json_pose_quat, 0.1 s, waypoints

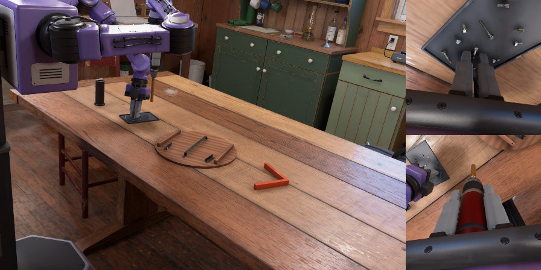R 470 -60 295, 0 0 -100, -36 -93 0, 31. L 495 98 24, -18 -11 -98, 54 -84 0, 10. Base. Camera -372 -1288 639, 62 68 -38, 76 -63 12
{"right": {"position": [0.470, -0.060, 0.295], "rotation": [0.001, -0.983, 0.184, 0.001], "gripper": 0.031}, "left": {"position": [0.495, 0.098, 0.024], "rotation": [0.028, 0.954, 0.283, -0.100], "gripper": 0.010}, "base": [0.000, 0.000, 0.000]}

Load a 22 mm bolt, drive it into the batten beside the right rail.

{"right": {"position": [0.469, -0.059, 0.296], "gripper": 0.000}, "left": {"position": [0.495, 0.098, 0.018], "rotation": [0.029, 0.954, 0.283, -0.100]}}
